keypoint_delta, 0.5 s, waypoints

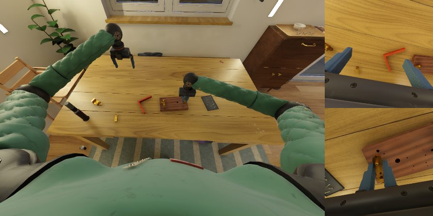R 172 671 496, 0 100 0, -100 0 5, 17. L -263 485 659, 0 100 0, 100 0 -4, 110. Camera 763, 0 84 54, 100 0 0

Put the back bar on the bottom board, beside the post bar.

R484530502482500504515500498 L500500500
